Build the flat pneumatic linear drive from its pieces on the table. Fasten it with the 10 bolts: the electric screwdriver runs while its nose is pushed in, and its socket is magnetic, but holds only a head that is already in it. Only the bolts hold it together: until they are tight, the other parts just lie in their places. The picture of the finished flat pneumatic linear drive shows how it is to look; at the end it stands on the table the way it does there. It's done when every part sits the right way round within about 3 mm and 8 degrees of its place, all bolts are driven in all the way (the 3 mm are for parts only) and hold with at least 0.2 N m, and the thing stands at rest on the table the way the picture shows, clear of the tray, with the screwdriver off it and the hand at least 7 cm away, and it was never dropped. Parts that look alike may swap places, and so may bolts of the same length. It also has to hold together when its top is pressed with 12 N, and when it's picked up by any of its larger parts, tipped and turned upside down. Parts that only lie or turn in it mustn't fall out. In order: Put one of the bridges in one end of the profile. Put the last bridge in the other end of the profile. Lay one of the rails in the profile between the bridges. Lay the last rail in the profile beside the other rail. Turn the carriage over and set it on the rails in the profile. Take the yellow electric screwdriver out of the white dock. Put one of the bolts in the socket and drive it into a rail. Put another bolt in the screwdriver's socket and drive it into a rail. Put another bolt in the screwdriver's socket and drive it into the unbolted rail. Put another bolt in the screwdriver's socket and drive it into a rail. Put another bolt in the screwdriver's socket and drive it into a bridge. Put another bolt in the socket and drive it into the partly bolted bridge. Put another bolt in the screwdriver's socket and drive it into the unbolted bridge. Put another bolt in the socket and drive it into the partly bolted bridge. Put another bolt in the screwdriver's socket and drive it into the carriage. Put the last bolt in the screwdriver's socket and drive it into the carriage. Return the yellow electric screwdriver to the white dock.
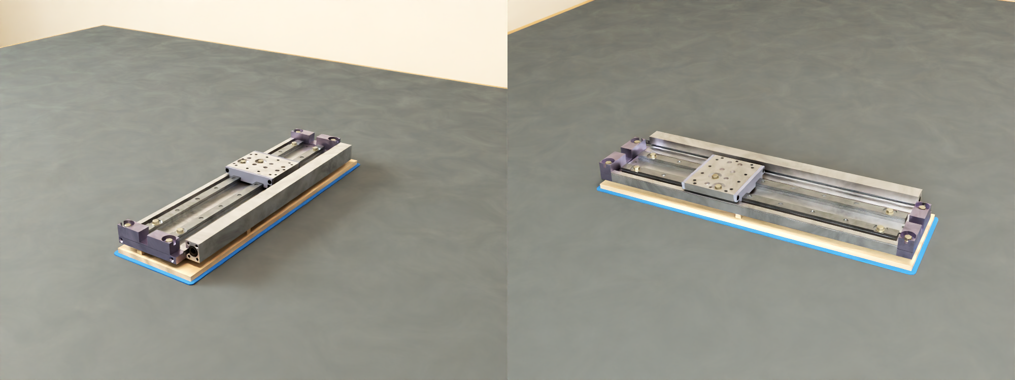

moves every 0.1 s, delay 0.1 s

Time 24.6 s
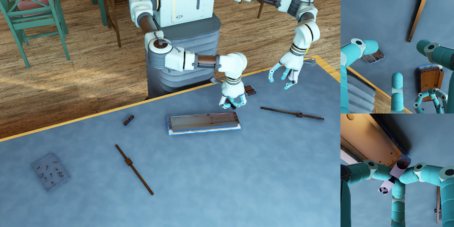C547 R568727477509600505589490545007t500484632i509506630m494506631e490663486 L624712501486599497540503409059t500538646i533481647m468481647e647660572

R517509494493525518500 L534497508502505488500
R514511495493521514500 L520497506501503492500
R510512496495515510500i497497498m503496498
R505512498496509506500 L501498501
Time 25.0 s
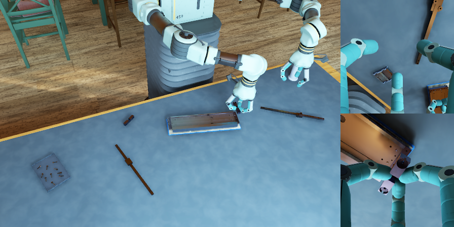C547 R574731475487599498598513516007t500484633i508506631m494506631e512661495 L637711503499600500535500406059t500538646i533481647m468481647e648655574

R501510499t500505498
R499507501
hold
Rt500506497m504496497
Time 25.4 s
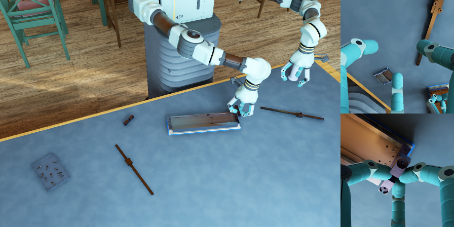C547 R575734474483598496598517510007t500484633i508506631m494506631e519663500 L637711503500600500535500406059t500538646i533481647m468481647e648655574

hold
R498499501
hold
hold
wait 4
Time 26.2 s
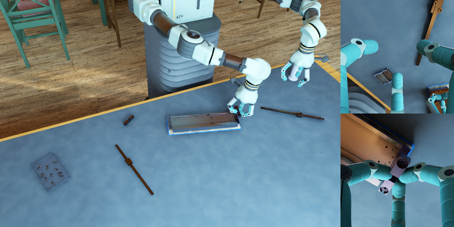C547 R575735474483599496598517510007t500484633i508506631m494506632e519663500 L637711503500600500535500406059t500538646i533481647m468481647e648655574

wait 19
R498499501500501500500
R498501501
R498505501
R498509501499500500500
R498512501
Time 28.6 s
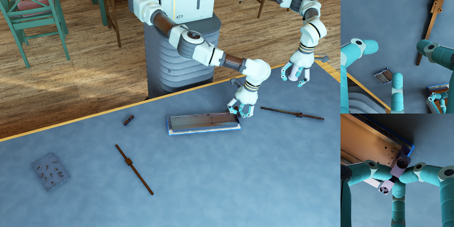C547 R575736474483598496598517509007t500484633i508506631m494506632e519664501 L637711503500600500535500406059t500538646i533481647m468481647e648655574

R498511501
R497509501
R498506501499500499500
R498503501
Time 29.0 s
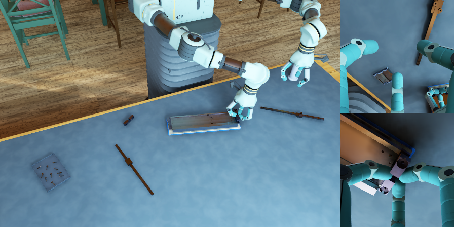C547 R575741474483598496598517509007t500484633i508506631m494506632e520667501 L637711503500600500535500406059t500538646i533481647m468481647e648655574

hold
hold
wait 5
R497499501
hold
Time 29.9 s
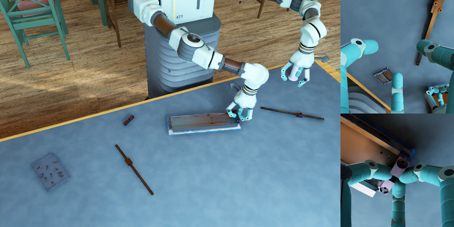C547 R575741474484599495598517509007t500485633i508506631m494506632e519668501 L637711503500600500535500406059t500538646i533481647m468481647e648655574

R498500501
hold
R498500501
R498501501
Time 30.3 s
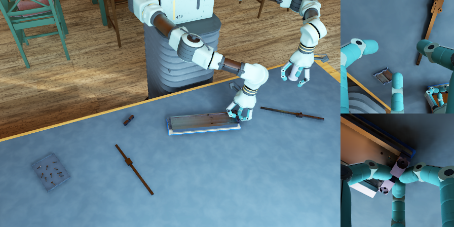C547 R575742474484599495598517509007t500484633i508506631m494506632e519668501 L637711503500600500535500406059t500538646i533481647m468481647e648655574

hold
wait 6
Rt500504498i499498499m501497498
Rt500500499i504501500m495501500
Rt500496500i508503501m490503501
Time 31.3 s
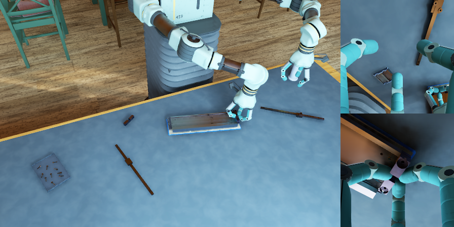C547 R575742474484599495598517509007t500484633i508506631m494506631e519668501 L637711503500600500535500406059t500538646i533481647m468481647e648655573

Rt500496500i509504502m489504502
Rt500496500i508504502m490504502
Ri503502501m496502501
Rt500499500i501500500m499500500
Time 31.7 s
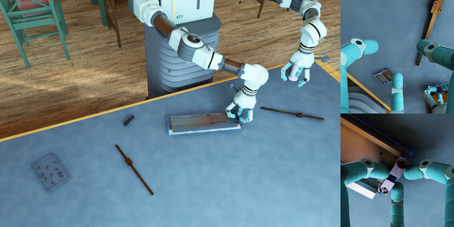C547 R575742474484599495598517509023t500480633i517510633m483510633e519668501 L637711503500600500535500406059t500538646i533481647m468481647e648655573

Rt500501500
R498497502
R498496502t500498500i502501500m498501500
R498492501501500498500
R498488501502500496500
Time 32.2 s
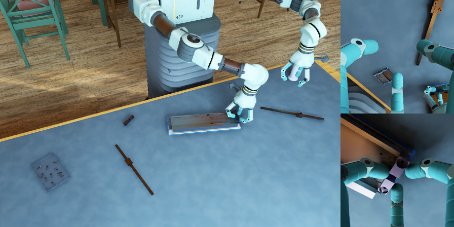C547 R575742474484599495598517509025t500479633i518510633m482510633e519668501 L637711503500600500535500406059t500538646i533481647m468481647e648655574

R497483500503500492500t500494500i506504500m494504500
R497480501503500489500t500498500i502501500m498501500
R497481500503500489500t500493500i506504500m494504500
R498485501503500491500
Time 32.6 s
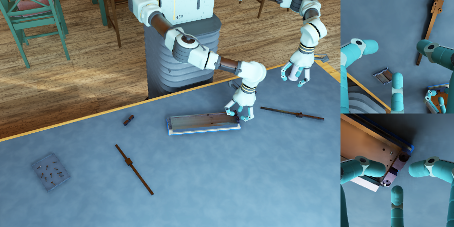C547 R575737474492600498599508509036t500474633i522513633m478513633e513666496 L637711503500600500535500406059t500538646i533481647m468481647e648655574

R498491501
hold
hold
R499498501500500499500
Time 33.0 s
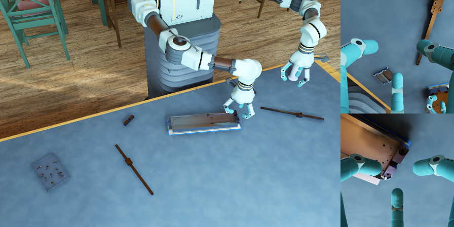C547 R575733474500600500600500510045t500469633i526516633m474516633e507665493 L637711503500600500535500406059t500538646i533481647m468481647e648655574

hold
R498499501
hold
hold
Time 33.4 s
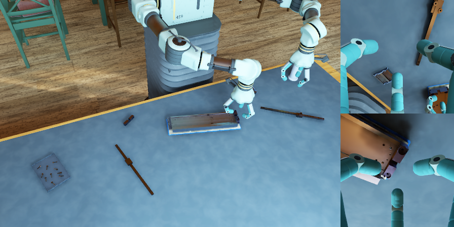C547 R575733474501600500600499509046t500469633i527516633m473516633e507665493 L637711503500600500535500406059t500538646i533481647m468481647e648655574

hold
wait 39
R495498501500498500500e501497500
R489498500500495500500
R478499499500488500500
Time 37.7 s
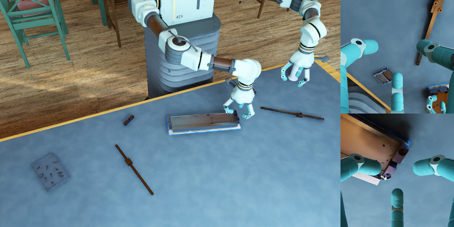C547 R574734474500600500599500510046t500469633i527516633m473516633e506665492 L637711503500600500535500406059t500538646i533481647m468481647e648655574

R466500499500481500500
R454500499500474500500
R445499500500469500500
R441499500500467500500
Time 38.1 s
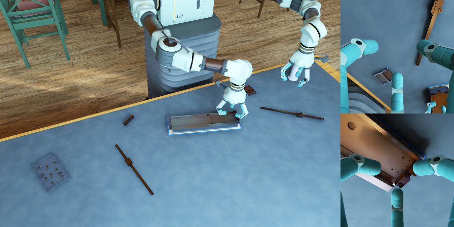C547 R564734473500600500595500531046t500469633i527516633m473516633e495663487 L637711503500600500535500406059t500538646i533481647m468481647e648655574

R440499500501466500500i500499500
R440499499501465500500i498498499m503498499
R440498498501465501500t500503499i495497497m506496497
R440500498500465501500t500504498i493496497m507496496
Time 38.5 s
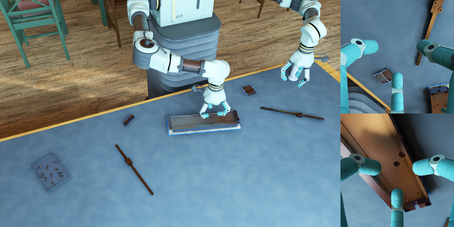C547 R543734473501600500574500568045t500469633i526515633m474515633e474660482 L637711503500600500535500406059t500538646i533481647m468481647e648654574

R441502499500466500500t500499500i501501501m498501501
R441502499500466500500t500499501
R441501498500465500500
R441500498500465501500
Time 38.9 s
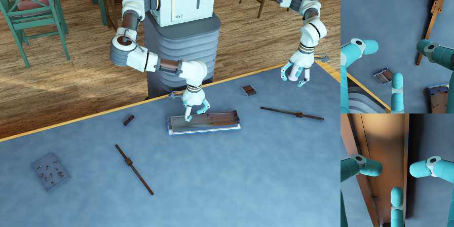C547 R521735472501600499538500593041t500470632i524514632m476514632e454657482 L637711503500600500535500406059t500538646i533481647m468481647e649655574

R442500498500465500500t500498500
R443500499501465500500t500499500i498499499m502499499
R443499499501465500500t500501500i495497498m505497498
R443499499500465501500t500504498i493496496m507496496
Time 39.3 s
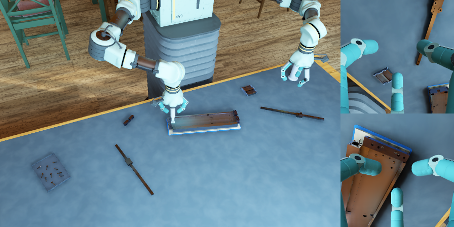C547 R500735471501600500494500600044t500469633i525515632m475515633e434653486 L637711503500600500535500406059t500538646i533481647m468481647e648655574

R441499500500465501500t500504498i494497497m506496497
R441500499500465500500t500500501i504502502m496502502
R441500499500465500500
R444500499500467500500t500498501
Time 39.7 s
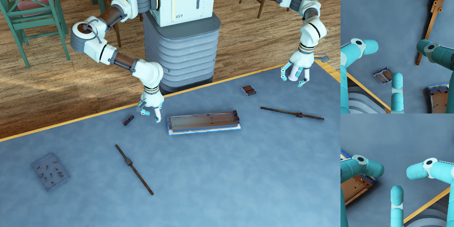C547 R479735471500600500452501588033t500472631i520512630m480511630e417651494 L637711503500600500535500406059t500538646i533481647m468481647e648655574

R449499499500470500500
R459500499500476500500
R471500499500482501500e486496512
R484499500500490501500 Le498504496
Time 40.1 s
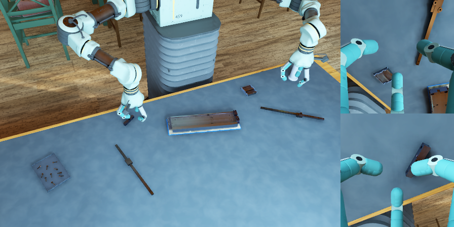C547 R460736470501600500423501563042t500471632i525514632m475514633e404650504 L637711503500600500535500406059t500538646i533481647m468481647e648655574

hold
R498499501500499500500
hold
hold
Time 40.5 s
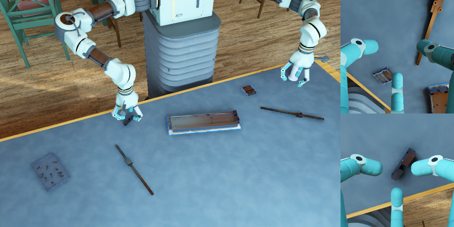C547 R456736470500600500417500556042t500471632i525514632m475514633e402648506 L637711503500600500535500406059t500538646i533481647m468481647e648655573

hold
hold
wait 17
R499500502
R497503504
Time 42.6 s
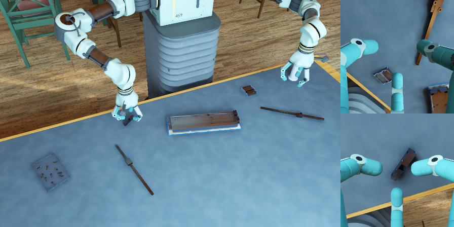C547 R456736470500600500417500556042t500471632i525514632m475514633e402649506 L637711503500600500535500406059t500538646i533481647m468481647e648655573

R494508506
R490513508
R489517509
R492518507
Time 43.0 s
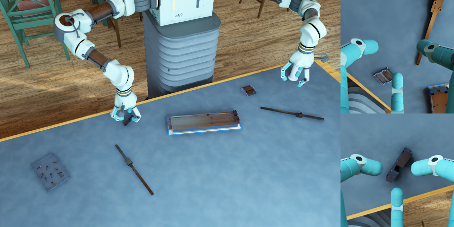C547 R454740472500600500417500556042t500471632i525514632m475514633e401650507 L637711503500600500535500406059t500538646i533481647m468481647e648655573

R497516504
R500512501
R502507499
R505503498
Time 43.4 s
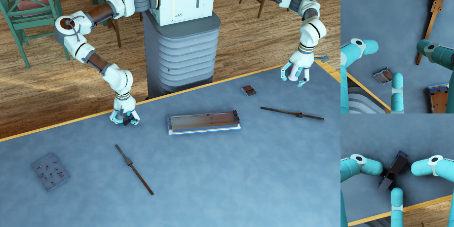C547 R452746473500600500417500556042t500471632i525514632m475514633e400653507 L637711503500600500535500406059t500538646i533481647m468481647e648655573

R507500497
R506497497
R504495497
R503494498
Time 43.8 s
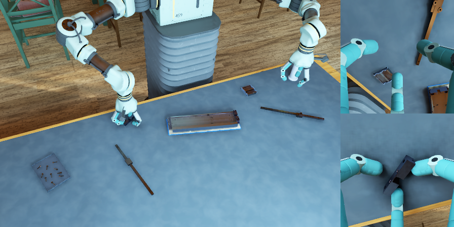C547 R454746471500600500417500556042t500471632i525514632m475515633e402653506 L637711503500600500535500406059t500538646i533481647m468481647e648655573

R503493498
R503494498
R504494498
R505495498
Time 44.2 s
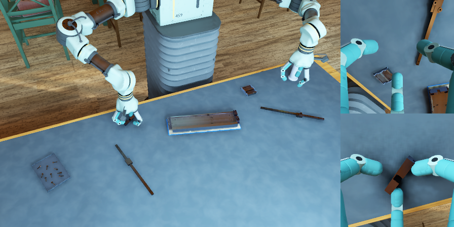C547 R455744470500600500417500556042t500471632i525514632m475514633e403652505 L637711503500600500535500406059t500538646i533481647m468481647e648655573

R506495497
R507496497
R507496497
R506496498
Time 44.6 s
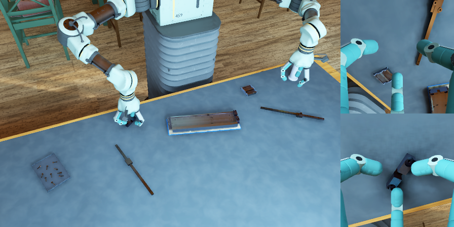C547 R458743469500600500417500556042t500471632i525514632m475514633e404652504 L637711503500600500535500406059t500538646i533481647m468481647e648655573

R504495499
R502494500
R498493502
R494491505
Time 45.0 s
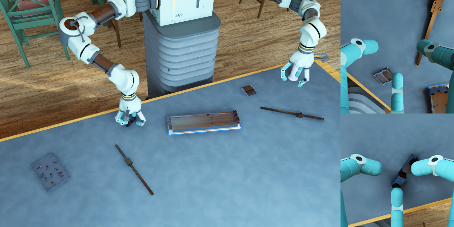C547 R459741468500600500417500556042t500471632i525514632m475514633e405651503 L637711503500600500535500406059t500538646i533481647m468481647e648655573

R491490507
R490491508
R491494506
hold
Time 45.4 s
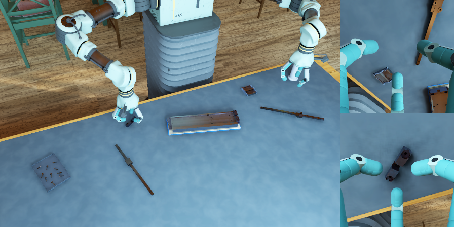C547 R456739470500600500417501556042t500471632i525514632m475514633e402650505 L637711503500600500535500406059t500538646i533481647m468481647e648655574

R498498502
hold
hold
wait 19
R500495501
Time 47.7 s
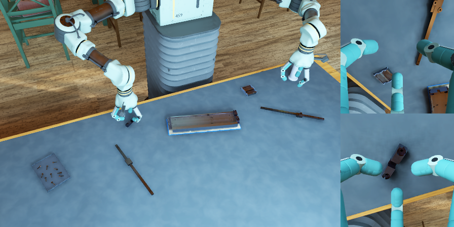C547 R455738471500600500417500556042t500471632i525514632m475514633e401650507 L637711503500600500535500406059t500538646i533481647m468481647e648655573

R500490501
R500484500
R500478500
R500476500
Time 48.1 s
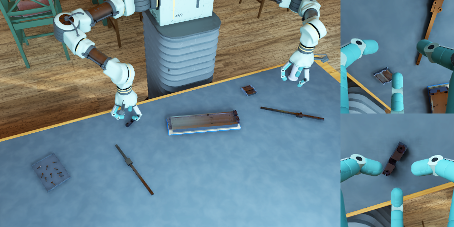C547 R455735471500600500417500556042t500471632i525514632m475514633e401649507 L637711503500600500535500406059t500538646i533481647m468481647e648655573

R500477501
R500484501
R500491501
hold
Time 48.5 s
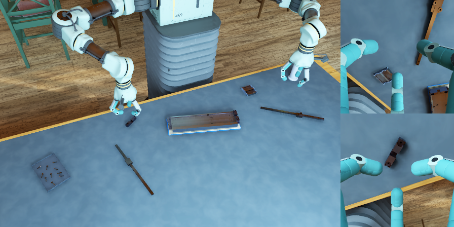C547 R455728470500600500417501556042t500471632i525514632m475514633e399647508 L637711503500600500535500406059t500538646i533481647m468481647e648655573

hold
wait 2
B501502500
B507511500
B517524500
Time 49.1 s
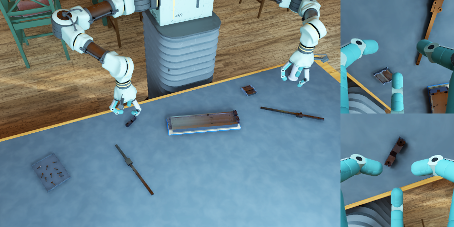C547 R455728470500600500417501556042t500471632i525514632m475514633e400647508 L637711503500600500535500406059t500538646i533481647m468481647e649655573

B525536500
L508504499501500501500 B529543501
B528543501
B524536501
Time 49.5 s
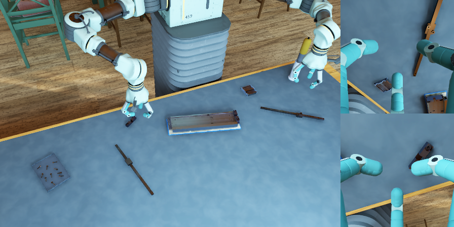C547 R471728466500600500417500556042t500471632i525514632m475514633e416646504 L653712499500600500535500406059t500538646i533481647m468481647e664656570

B515523500
R492499503499500499500
hold
L494496502
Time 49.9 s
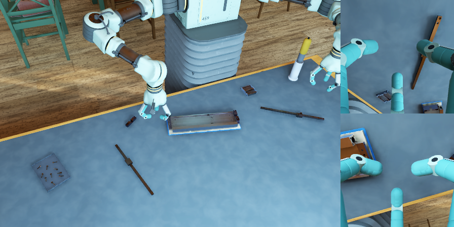C547 R485727464500600500417500556042t500471632i525514632m475514633e427647503 L667712497500600500535500406059t500538646i533481647m468481647e677655567

hold
hold
hold
hold
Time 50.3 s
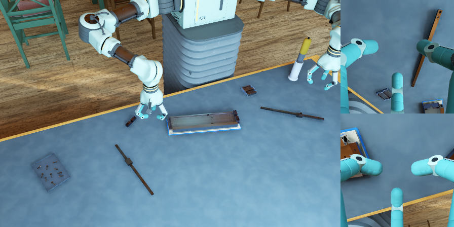C547 R482728464500600499417501556042t500471632i525514632m475514633e427647502 L664711497500600500535500406059t500538646i533481647m468481647e676655567

R499499502
hold
hold
hold
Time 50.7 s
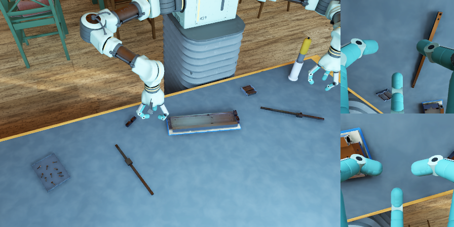C547 R483728464500600499417501556042t500471632i525514632m475514633e427647502 L665711497500600500535500406059t500538646i533481647m468481647e676655567

hold
hold
hold
hold
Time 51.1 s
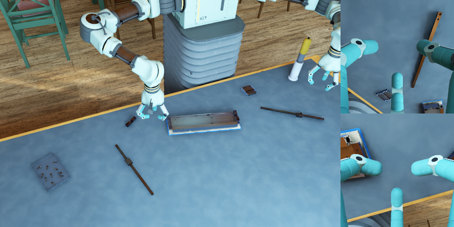C547 R483728464500600499417501556042t500471632i525514632m475514633e427647502 L665711497500600500535500406059t500538646i533481647m468481647e676655567

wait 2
R499499501500502500500
R499499501500505500500
R497500502500512500500
R494501502500521500500
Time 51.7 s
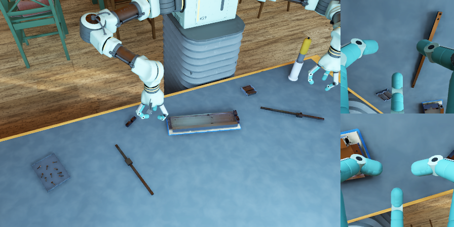C547 R483728464500600499419501559042t500471632i525514632m475514633e427647502 L665711497500600500535500406059t500538646i533481647m468481647e676655567

R491503503500529500500
R489503503500535500500
R489504504500538500500
R489503504500540500500
